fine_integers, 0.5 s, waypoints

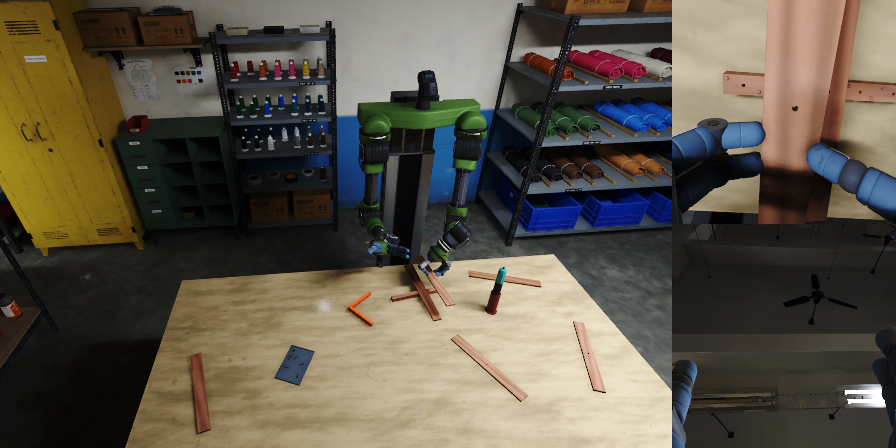R 590 -237 1050, 88 7 46, -1 99 -13, 126, tips 0 -75 146, 12 74 147, -12 74 147. L 506 -18 840, 2 -14 -99, 16 -98 14, 26, tips 0 23 127, 12 -20 130, -12 -20 130. Base. Camera 1743 -523 2000, -82 6 -57, 9 100 -1
58977,-23725,104996,-1269,10827,-649,12610,0,-7493,14555,1152,7372,14671,-1152,7372,14671,50635,-1805,84044,29899,2493,189,2627,0,2308,12701,1152,-2035,13005,-1151,-2024,13005,0,0,0

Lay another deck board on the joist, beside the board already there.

59016,-24326,104842,-1228,10836,-608,12610,0,-7483,14560,1151,7361,14675,-1152,7361,14675,50672,-2290,84034,29982,2493,203,1133,0,829,11826,1152,-844,12501,-1151,-1035,12665,35,103,50
